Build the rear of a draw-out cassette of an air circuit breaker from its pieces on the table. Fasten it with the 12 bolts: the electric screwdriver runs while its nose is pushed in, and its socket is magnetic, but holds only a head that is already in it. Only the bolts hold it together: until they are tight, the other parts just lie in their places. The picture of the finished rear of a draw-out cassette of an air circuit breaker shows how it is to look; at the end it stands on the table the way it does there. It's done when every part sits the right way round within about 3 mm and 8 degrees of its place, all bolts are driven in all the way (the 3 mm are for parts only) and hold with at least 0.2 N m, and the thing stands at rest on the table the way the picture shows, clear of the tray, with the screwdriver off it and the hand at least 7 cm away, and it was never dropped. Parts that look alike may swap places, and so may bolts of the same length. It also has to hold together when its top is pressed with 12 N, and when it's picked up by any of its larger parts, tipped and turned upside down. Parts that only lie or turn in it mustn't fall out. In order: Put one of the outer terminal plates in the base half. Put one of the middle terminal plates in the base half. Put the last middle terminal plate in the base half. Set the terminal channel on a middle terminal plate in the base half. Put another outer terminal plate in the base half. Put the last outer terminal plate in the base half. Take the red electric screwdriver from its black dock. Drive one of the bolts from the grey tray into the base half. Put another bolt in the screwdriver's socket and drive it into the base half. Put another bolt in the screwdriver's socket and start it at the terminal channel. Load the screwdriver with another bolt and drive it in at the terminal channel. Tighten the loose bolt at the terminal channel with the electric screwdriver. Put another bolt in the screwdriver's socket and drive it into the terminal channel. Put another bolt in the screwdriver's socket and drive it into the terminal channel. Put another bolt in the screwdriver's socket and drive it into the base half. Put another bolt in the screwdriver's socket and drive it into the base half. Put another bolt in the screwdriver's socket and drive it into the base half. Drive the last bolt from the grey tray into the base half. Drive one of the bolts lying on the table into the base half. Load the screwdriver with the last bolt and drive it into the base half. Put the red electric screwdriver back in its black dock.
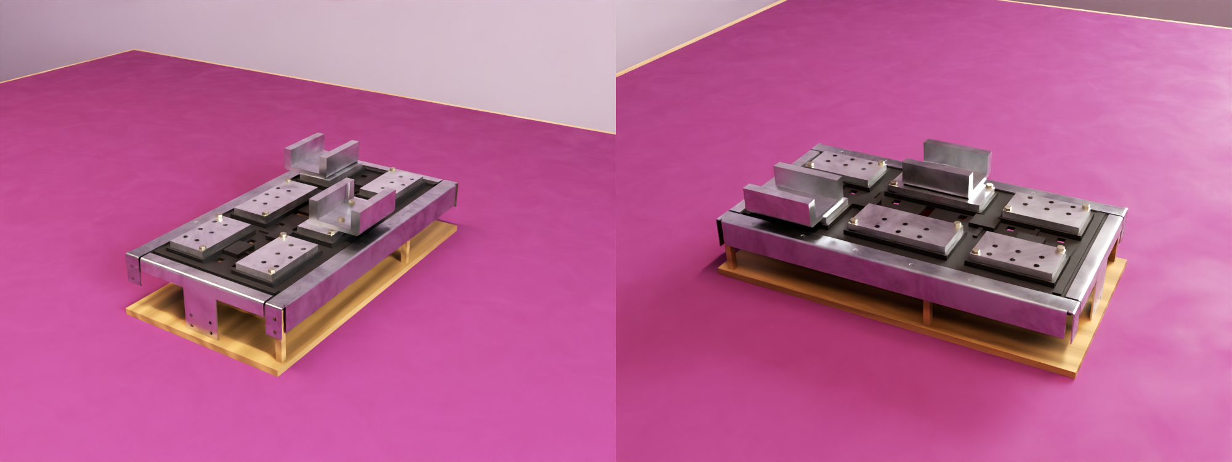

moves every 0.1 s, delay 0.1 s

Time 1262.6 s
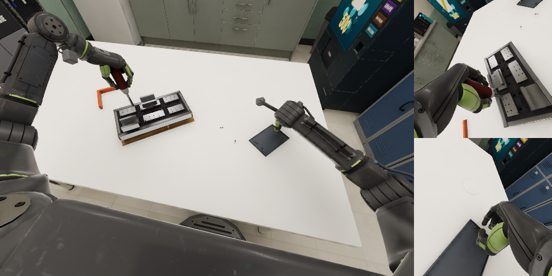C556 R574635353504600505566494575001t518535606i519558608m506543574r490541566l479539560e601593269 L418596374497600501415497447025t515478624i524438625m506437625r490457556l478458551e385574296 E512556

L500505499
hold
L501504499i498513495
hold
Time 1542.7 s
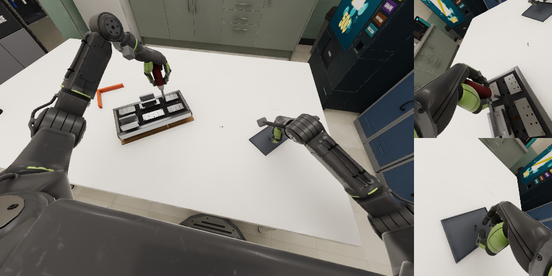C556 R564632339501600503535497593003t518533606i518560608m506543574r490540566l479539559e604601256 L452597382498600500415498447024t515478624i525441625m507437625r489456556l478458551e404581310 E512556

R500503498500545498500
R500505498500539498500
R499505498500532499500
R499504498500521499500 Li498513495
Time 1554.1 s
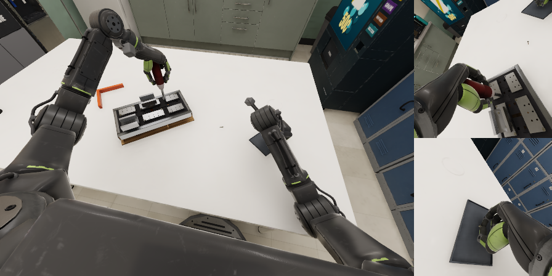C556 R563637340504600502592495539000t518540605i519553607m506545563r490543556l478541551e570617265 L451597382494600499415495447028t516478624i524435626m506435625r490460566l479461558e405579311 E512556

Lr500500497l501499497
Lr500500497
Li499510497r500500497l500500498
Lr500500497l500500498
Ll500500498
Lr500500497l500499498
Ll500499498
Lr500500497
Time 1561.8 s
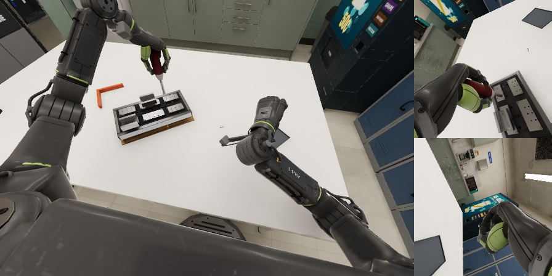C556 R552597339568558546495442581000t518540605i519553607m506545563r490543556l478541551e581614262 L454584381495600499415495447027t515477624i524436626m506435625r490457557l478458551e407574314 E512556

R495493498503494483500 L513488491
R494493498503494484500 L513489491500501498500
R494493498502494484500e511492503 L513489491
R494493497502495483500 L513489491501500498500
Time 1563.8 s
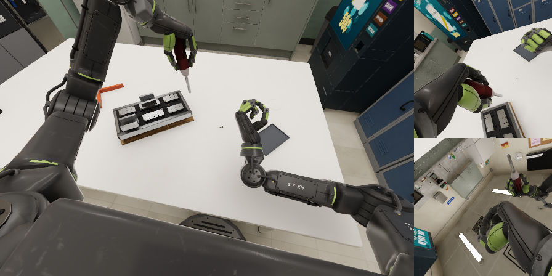C556 R539585339562456565423483562000t518540605i520553607m506545563r490543556l478541551e597601265 L479569364506600499413505450027t516477624i524436626m506435625r490457557l478458551e415573317 E512556

Rt500503499
R500499499501500497500 L503497498
R498499499503500491500 L508494494501500499500
R496498499505500485500 L512491491
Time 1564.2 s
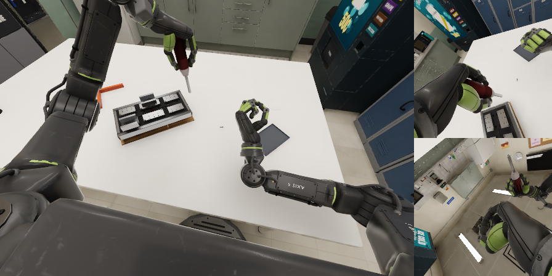C556 R539585339561455565423484562000t518540605i520553607m506545563r490543556l478541551e597601265 L479569364506600499413505450027t516477624i524436626m506435625r490457557l478458551e415573318 E512556

R495498499506500483500 L514491490501501498500
R496498500506500483500 L514492490
R496498500506500483500 L514493490500500499500
R496498499507500483500 L515493490500500499500
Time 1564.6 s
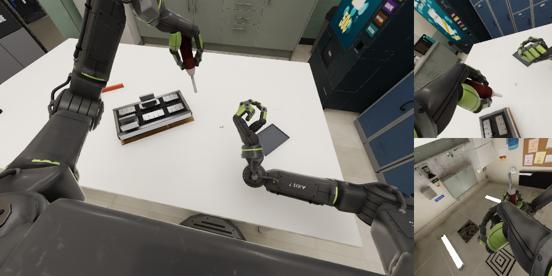C556 R536584339548437560421498561000t518540606i520553607m506545563r490543556l478541551e599599266 L485566360508600500413507451027t516477624i524436626m506435625r490457557l478458551e418573319 E512556

R496499499507500483500e506490504 L515493490500501498500
R496500500507500483500 L514493490
R496500500508501483500 L515493490500500498500t502486497
R496500500508501483500 L515493490
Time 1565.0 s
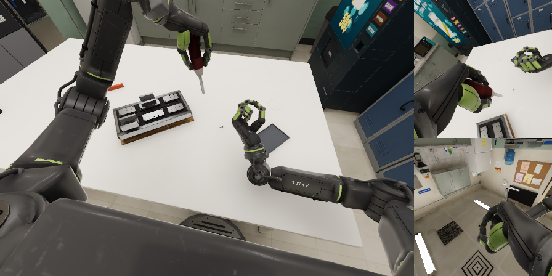C556 R533583339530421553422512562000t518540606i520553607m506545563r490543556l478541551e601595267 L491564357510599500413509452027t516477624i524436626m506435625r490457557l478458551e421573320 E512556

R497499500508500484500 L514493490500500499500
R497499500508500484500 L513493490500501498500
R497499500508501484500 L514493490
R497500500509501484500 L514493490501501498500
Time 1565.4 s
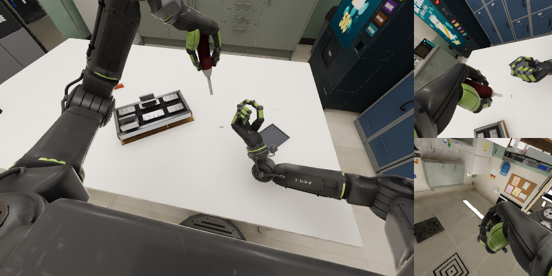C556 R531583339512411544427522564000t518540606i520553607m506545563r490543556l478541551e603592267 L497562353512599500413510452027t516478624i524436626m506435625r490457557l478458551e424572321 E512556

R497501501509501484500 L514493490
R497500501509501485500e502490506 L514493490500500498500
R497500500510501485500 L513493490500500498500t501486497
R497500500510501485500 L513494490500501498500
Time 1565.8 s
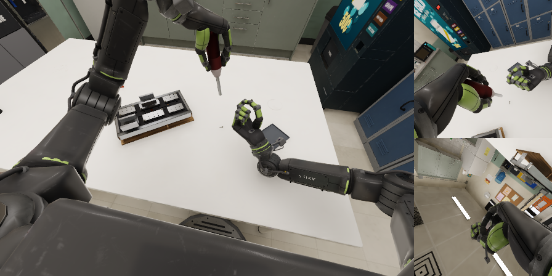C556 R529584340490406532434530569000t518540606i520553607m506545563r490543556l478541551e604588269 L503560349515599501413513453027t516478624i524436626m506435625r490457557l478458551e428572322 E512556

R497501500510501484500t500504498i500496498 L512493490500501498500
R497501501510501485500 L512493489500500498500
R497502500511501485500i500498499 L513493490501500498500
R497502500511501486500i500497499 L513493491501501498500
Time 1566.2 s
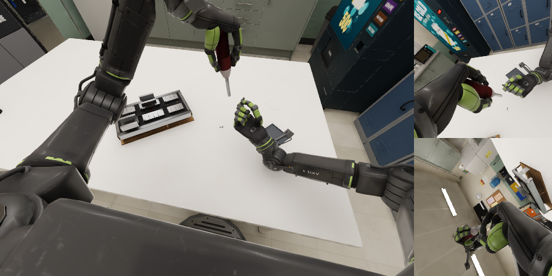C556 R527585340467407516444534576000t518541605i520552606m506545563r490543556l478541551e605585271 L509558345518598500413516453027t516478624i524436626m506435625r490457557l478458551e432571323 E512556

R501497499496500506500 L494500502500500501500
hold
Rt500504498
hold
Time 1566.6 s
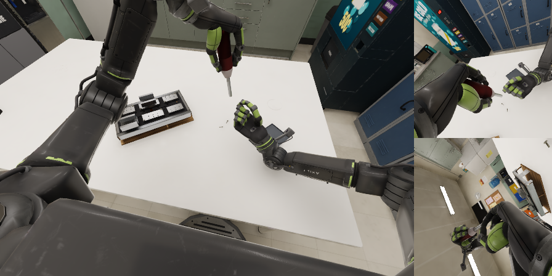C556 R526585339466407516444533576000t518541605i519552606m506545563r490543556l478541551e605585270 L509558345518598501413516453027t516478624i524436626m506435625r490457557l478458551e432571323 E512556

hold
hold
hold
hold
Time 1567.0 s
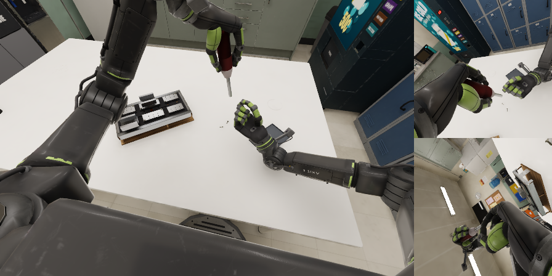C556 R526585340466407516444533576000t518541605i519552606m506545563r490543556l478541551e605585270 L509558345518598500413516453027t516478624i524436626m506435625r490457557l478458551e432571323 E512556

hold
hold
R500499499
Li498509497
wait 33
Li499508498
hold
hold
Lt500486496
hold
hold
hold
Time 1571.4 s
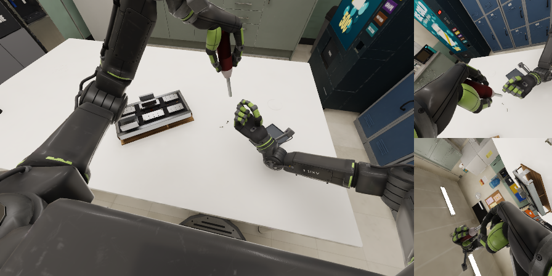C556 R526585340466407516444533576000t518541605i519552606m506545563r490543556l478541551e605585270 L509558345518598500413516453027t515478624i525436626m506435625r490457557l478458551e432571323 E512556

Lt501485497
hold
hold
hold
hold
hold
hold
hold
Lt502485497
hold
hold
hold
hold
hold
hold
hold
hold
hold
hold
hold
hold
hold
hold
hold
hold
hold
hold
hold
hold
hold
hold
hold
hold
hold
Li498509497
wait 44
Li498508498
hold
hold
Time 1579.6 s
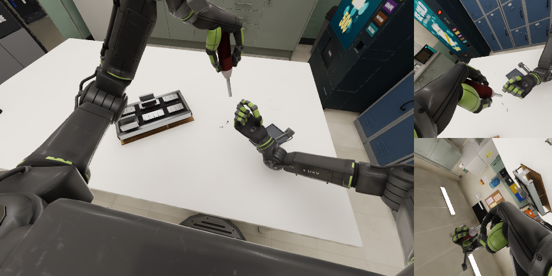C556 R526585340466407516444533576000t518541605i519552606m506545563r490543556l478541551e605585270 L509558345518598500413516453026t516478624i525437626m506435625r490457557l478458551e432571323 E512556

Li498509497
hold
hold
hold
hold
hold
hold
hold
hold
hold
hold
hold
hold
hold
hold
hold
Li499508498
hold
hold
Li498508497
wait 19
L500497498
L499496498
L498494499
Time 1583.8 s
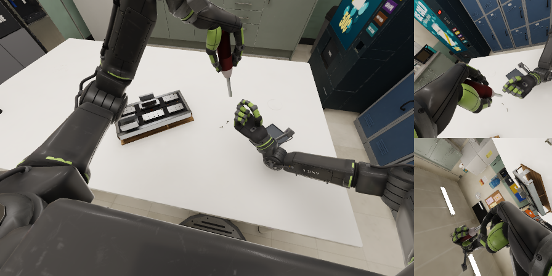C556 R527585340466407516444533576000t518541605i519552606m506545563r490543556l478541551e605585270 L509558345518598500413516453027t516478624i524436625m506435625r490457557l478458551e432571323 E512556

L494493500
L487492501500500502500
L476494504500500503500
L465498506500500504500e476495496
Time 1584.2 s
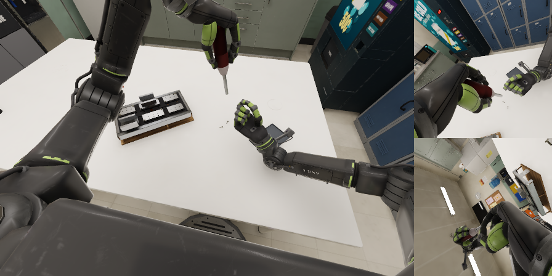C556 R526585340466407516444533576000t518541605i519552606m506545563r490543556l478541551e605585270 L505555345516599501413514454027t516478624i524436625m506435625r490457557l478458551e431570323 E512556

L458503507500500505500e464493492
L454506508500500506500
L453507509500500506500
L455507509500501505500
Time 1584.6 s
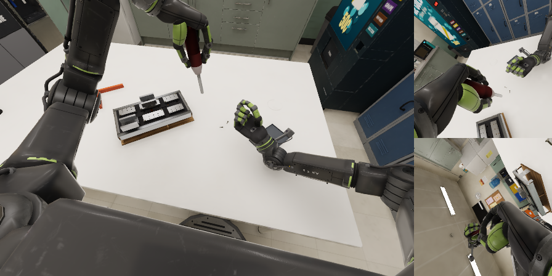C556 R527585340466407516444533576000t518541605i519552606m506545563r490543556l478541551e605585270 L487558349509600501412508453027t516478624i524436625m506435625r490457557l478458551e418568320 E512556

L455507509500501506500i499508498e466495485
L455507508500500506500
L458506507500500506500e473495485
L465506506500500505500
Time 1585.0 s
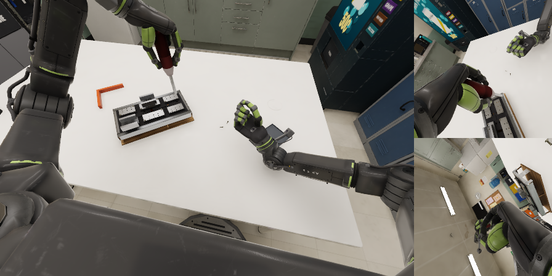C556 R527585340466407516444533576000t518541605i519552606m506545563r490543556l478541551e606585270 L467562354501600501411501454026t516477624i525436626m506435625r490457557l478458551e404567314 E512556

L476505504500500504500
L486502502
L493499500
L498498499501500501500
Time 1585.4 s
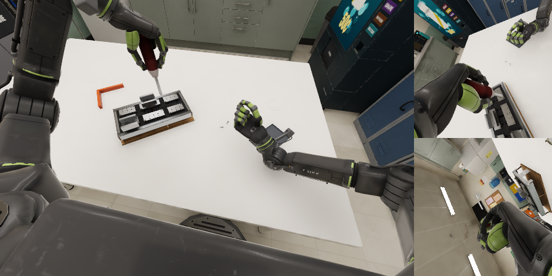C556 R527585340466407516444533576000t518541605i519552606m506545563r490543556l478541551e606585270 L458565356496600501411497454026t516477624i525436626m506435625r490457557l478458551e398566310 E512556

L500498499
hold
Lt500485497
hold
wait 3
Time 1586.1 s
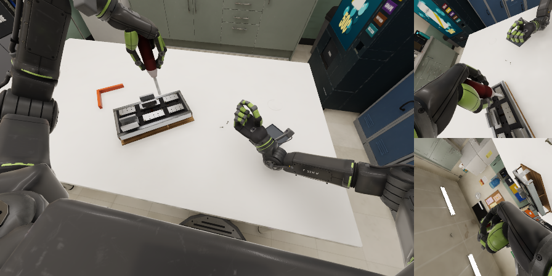C556 R527585340466407516444533576000t518541605i519552606m506545563r490543556l478541551e606585270 L457565356496600501411497454026t516477624i525436626m506435625r490457557l478458551e397566309 E512556

hold
hold
hold
Lt501485496
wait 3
Ri500498499
R500500499499500501500i500497499
R500501500495502505500t500503498i500498499m500500501l500500501
R499502501490505511500t500500499i500501500m500501503r500498503l501498502
R496505502484508519500t500497501i499504501m500497507r500498507l501498506
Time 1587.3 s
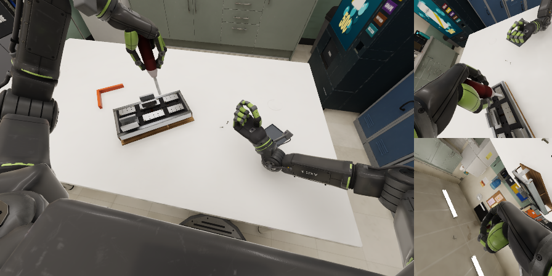C556 R527586340472407521444534575000t518541606i519552607m506545563r490543556l478541551e605586270 L457565356496600501411497454026t516477624i525436626m506435625r490457557l478458551e397566309 E512556

R494508504478510526500t500495501i499505501m500499506r500498508l501498507e482528497
R493510506474511530500i499505501
R494511507473511532500m500500502r500499503l500500503
R494513508474511533500t500498500i500502500m500500502r500500502
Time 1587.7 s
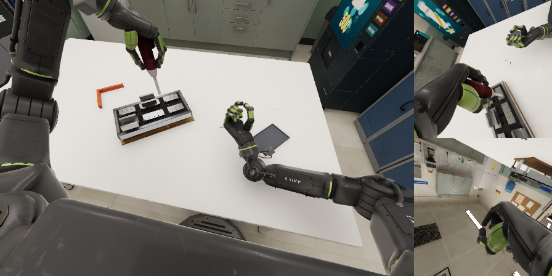C556 R526589344513416553441536572000t518537606i518557608m507544570r490541565l479539559e598597269 L457564356496600501411497454026t516477624i525436626m506435625r490457557l478458551e397566310 E512556

R494515508474511533500m500500502r500500501e465524503
R494516509474510534500t500498500i500502500m500500502
R495517511474510534500m500500502
R496517512475510535500t500498500m500500502
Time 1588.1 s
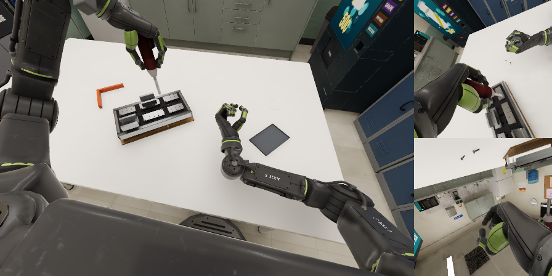C556 R525597349551452571435533569001t518536606i519559608m507544572r490540566l479539559e584608269 L457564356496600501411497454026t516477624i525436626m506435625r490457557l478458551e398566310 E512556

R498518514476509535500i500501500e470507507
R499519514476509535500
R499519514476508535500t500499500
R499519513476507536500
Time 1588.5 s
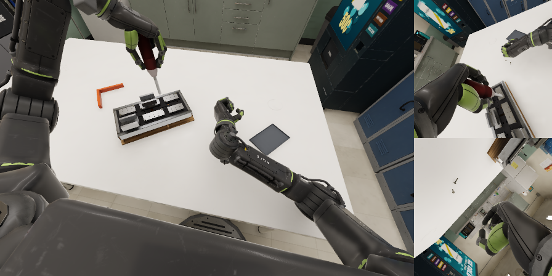C556 R525609356571520567430521568003t518534606i518560608m507544574r490540566l479539559e571612271 L457564356496600501411497454026t516477624i525436626m506435625r490457557l478458551e398566310 E512556

R501519513476507536500
R502519514476507536500e491495509
R502519514476506536500e506486515
R502520513477506536500e521479517
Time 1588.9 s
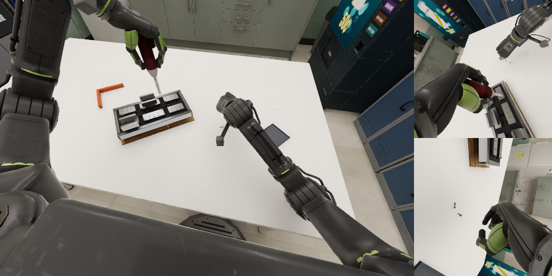C556 R524620362551575543430508571004t518533606i518560608m507544574r490540566l479539559e564612274 L457564356496600501411497454026t516477624i525436626m506435625r490457557l478458551e398566310 E512556

R504521513477506536500e518483512 Li498508498
R505521512480504532500
R504518510484503526500
R502513506489502517500
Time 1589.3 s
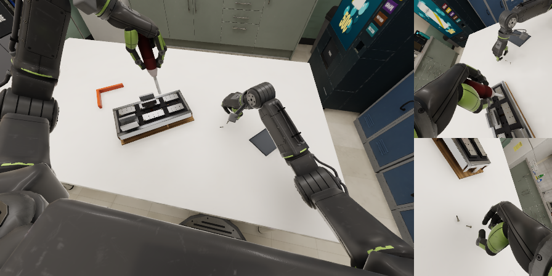C556 R524631366509599512434497575004t518533606i518560608m507544574r490540566l479539559e569605279 L457564356496600501411497454026t516477624i524436626m506435625r490457557l478458551e398566309 E512556

R502507502495501509500
R501503500
R501500499500500501500
hold
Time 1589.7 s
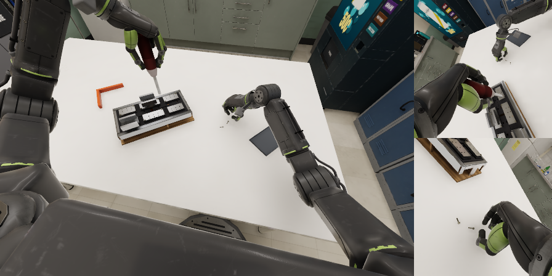C556 R524634367497600504436495576004t518533606i518560608m507544574r490540566l479539559e568605280 L457564356496600501411497454026t516477624i524436626m506435625r490457557l478458551e398566309 E512556

R501499499
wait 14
R500499498
R500501497
R499503497
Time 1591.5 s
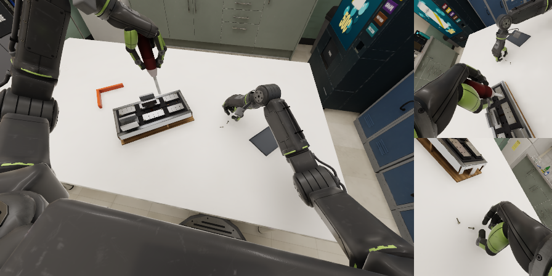C556 R524634367497600504436495576004t518533606i518560608m507544574r490540566l479539559e568605280 L457564356496600501411497454026t516477624i524436626m506435625r490457557l478458551e398566309 E512556

R499503497
R498503497
R498504496
R498504496
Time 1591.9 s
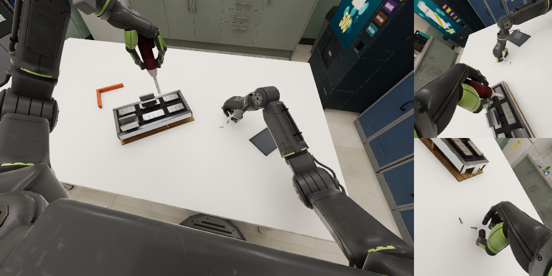C556 R523636366497600504436495576004t518533606i518560608m507544574r490540566l479539559e568606279 L457564356496600501411497454026t516477624i524436626m506435625r490457557l478458551e398566309 E512556

R498504496
R498504497
R498504497
R499504497
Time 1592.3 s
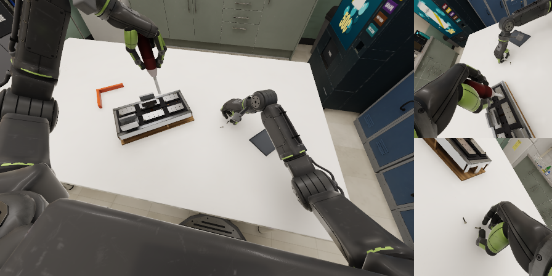C556 R522638365497600504436495576004t518533606i518560608m507544574r490540566l479539559e567607278 L457564356496600501411497454026t516477624i524436626m506435625r490457557l478458551e398566309 E512556

R499504497
R499505497
R499504498
R500503498
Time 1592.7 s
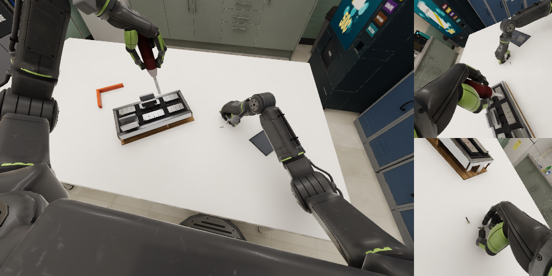C556 R521640364497600504436495576004t518533606i518560608m507544574r490540566l479539559e567608277 L457564356496600501411497454026t516477624i524436626m506435625r490457557l478458551e398566309 E512556

R501502499
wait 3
Rt500499501i499501500
hold
Rt500501500i500499499
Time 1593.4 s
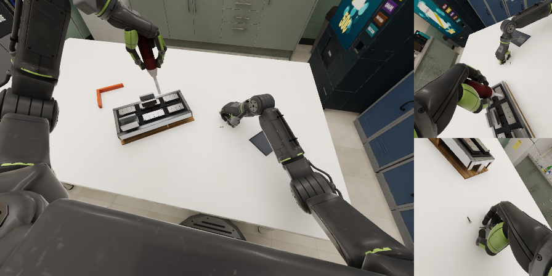C556 R521641365497600504435495576004t518533606i518561608m507544574r490540566l479539559e567608277 L457564356496600501411497454026t516477624i524436626m506435625r490457557l478458551e398566310 E512556

Rt500504499i501496498m500500499r500500498l500500499
R501501499t500506498i501494498m500500497r500500497l500500497
Ri501495498l501500497
Ri500498499m500500497r500500497
R500500499t500502500i500498500m500500497r500500497l501501498
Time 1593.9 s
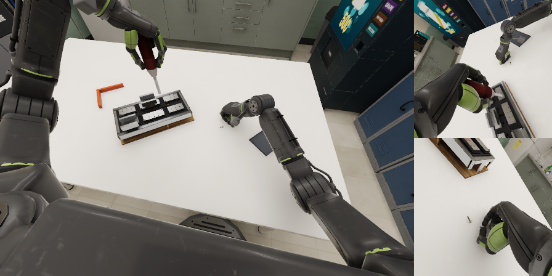C556 R521642365497600504435495576000t518538604i519556606m507544571r490540563l479539557e567608277 L457564356496600501411497454026t516477624i524436626m506435625r490457557l478458551e398566310 E512556

Rt500502500i500498500m500500497l500500498
R501501498i500498500m500500497r500500497l500500498
R501501498t500503500i500497500m500500497l500500498
Rm500500497r500501497l500500498
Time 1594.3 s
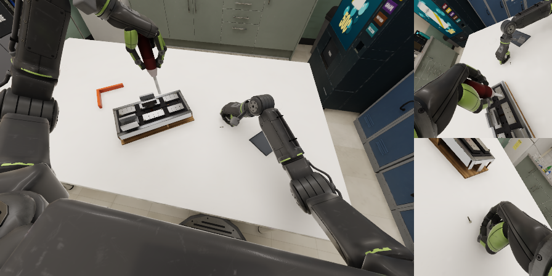C556 R521642365497600504436495576000t518540604i519554605m507544568r490540560l479540555e567609277 L457564356496600501411497454026t516477624i524436626m506435625r490457557l478458551e398566310 E512556

Rm500500497l500501498
R501502498m500500497r499501498
Rt501503499i501496499m500501498r499501498l500501499
Rl500501499
